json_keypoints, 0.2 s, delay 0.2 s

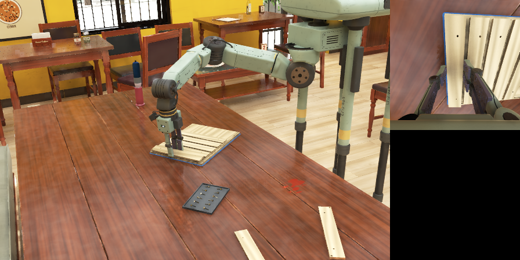R 778 -11 33, -10 -7 -99, -81 -57 12, 35. Base. Camera 1222 1294 690, -35 -85 -39, -92 40 -5
{"arm": {"points": [790.5, -2.8, 152.0, 800.6, 4.5, 29.6, 756.2, -26.9, 36.3]}, "base": [0.0, 0.0, 0.000]}

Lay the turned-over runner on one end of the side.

{"arm": {"points": [790.5, -2.9, 148.4, 797.5, 2.2, 26.4, 759.4, -24.7, 32.1]}, "base": [0.0, -0.1, 0.000]}
